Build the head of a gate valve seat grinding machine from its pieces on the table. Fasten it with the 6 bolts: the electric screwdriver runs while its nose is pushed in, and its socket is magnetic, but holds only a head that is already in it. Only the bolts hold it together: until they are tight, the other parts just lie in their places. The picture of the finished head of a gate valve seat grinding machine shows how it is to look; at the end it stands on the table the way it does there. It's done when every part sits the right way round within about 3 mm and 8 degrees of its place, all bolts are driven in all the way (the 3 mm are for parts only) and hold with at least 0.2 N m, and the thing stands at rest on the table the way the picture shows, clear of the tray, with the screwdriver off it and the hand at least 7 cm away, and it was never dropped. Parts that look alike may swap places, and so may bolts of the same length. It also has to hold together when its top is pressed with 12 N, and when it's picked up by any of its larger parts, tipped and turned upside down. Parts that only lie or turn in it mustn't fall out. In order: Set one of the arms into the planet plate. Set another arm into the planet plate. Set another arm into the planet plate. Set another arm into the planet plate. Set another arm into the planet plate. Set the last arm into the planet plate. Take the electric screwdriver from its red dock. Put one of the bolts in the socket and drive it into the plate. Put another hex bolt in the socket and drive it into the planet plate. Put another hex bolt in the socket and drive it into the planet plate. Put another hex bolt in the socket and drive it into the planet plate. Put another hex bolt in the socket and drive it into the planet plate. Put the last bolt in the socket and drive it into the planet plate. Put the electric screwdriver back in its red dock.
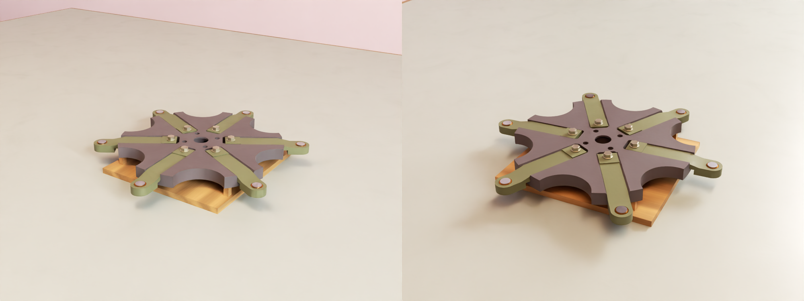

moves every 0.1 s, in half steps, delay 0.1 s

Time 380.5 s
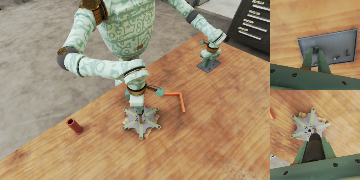C552 R495634326504600500490500400035e428586357 L611678432501600499597499525015e594624503

L501504502
R499508498 L500502500498498501500
hold
R500508500 L500500500500500500500
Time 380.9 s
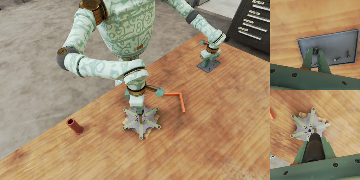C552 R495634326504600500490500400035e428586357 L611678432501600499597500526015e594624503

L500500500500500500493
R498508501
hold
L500500500500500500494
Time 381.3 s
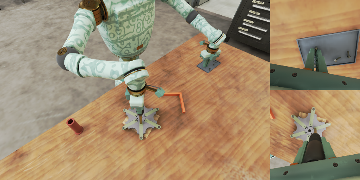C552 R495634326504600500490500400035e428586357 L611678432500600499597500526006e594624503

hold
hold
hold
R499508498
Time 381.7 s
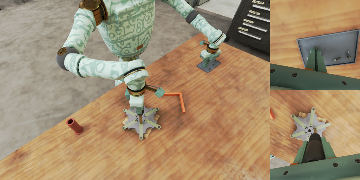C552 R495634326504600500490500400035e428586357 L611678432500600499597500526003e594624503

hold
hold
hold
R498508501
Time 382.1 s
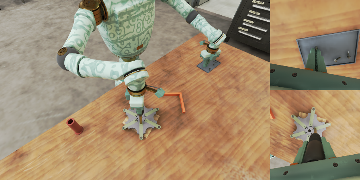C552 R495634326504600500490501400035e429586357 L611678432500600499596500526003e594624503

hold
R500508500
hold
hold
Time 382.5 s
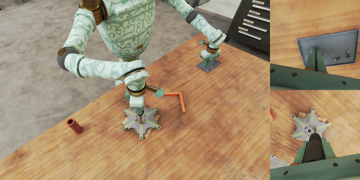C552 R496634326504600500490500400035e428586357 L611678432500600499597500526003e594624503

hold
R498508501
hold
hold
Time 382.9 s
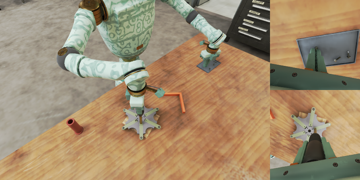C552 R495635326504600500490500400035e429586357 L611678432500600499597500526003e594624503

R499508498
hold
hold
hold
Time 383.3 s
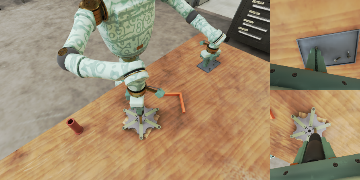C552 R495635326504600500490500400035e429587357 L611678432500600499597500526003e594624503

hold
hold
R500508500
hold
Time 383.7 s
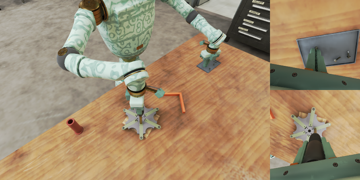C552 R495635326504600500490500400035e428587357 L611678432500600499597500526003e594624503

hold
hold
hold
hold
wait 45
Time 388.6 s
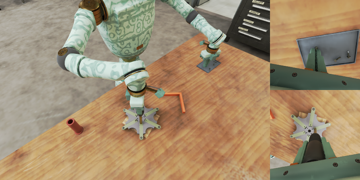C552 R496635326503600500490500400035e429587357 L611678432500600499597500526003e594624503

R499502498 L500492500
R499496498 L497480500
R500492500 L491466494500496503500
R498490501 L482456489498490507500
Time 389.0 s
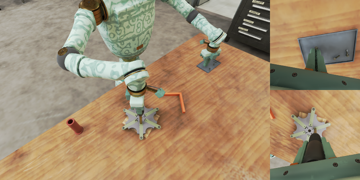C552 R496634326503600500490501400035e429586357 L610675432500600499596500527003e594623503

R499478506500504500500 L463452478492478513500
R504460515500506500500 L443454468489468521500
R511452534498514501500 L426462458486458528500
R519450551498524501500 L414470450485452534500
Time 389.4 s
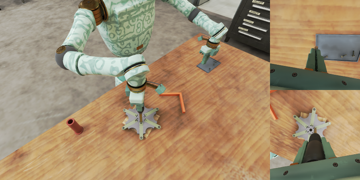C552 R496629328503600500487500401035e428584357 L601666426490599491589513544003e596621502

R526448568500532500500 L409476446487450540500e482522486
R533446583502538499500 L409476446489450541500
R535448592502542499500 L409478446493450543500
R534448595502544499500 L409478446494452545500
